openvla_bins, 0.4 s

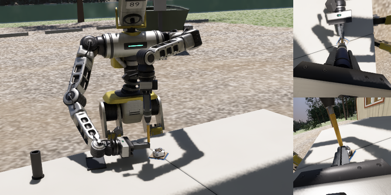R 1 203 1539, 95 -2 30, 30 26 -92, 2. L 3 40 1495, 3 96 27, 5 -28 96, 33. Base. Camera 1435, -3 -96 -27

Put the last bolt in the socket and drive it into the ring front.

128 128 128 128 128 128 1 129 129 129 128 128 128 0 128 128 128
